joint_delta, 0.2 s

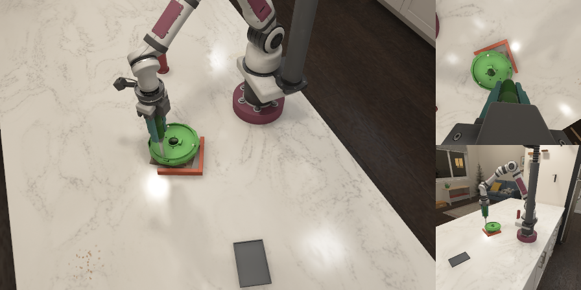R joints -17 23 106 -16 59 -129, 363 111 157, -1 -1 -100, 76 65 -1, 30. Camera 464 763 943, -23 -56 -80, -92 39 -1

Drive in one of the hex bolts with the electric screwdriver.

R500502505503490503470
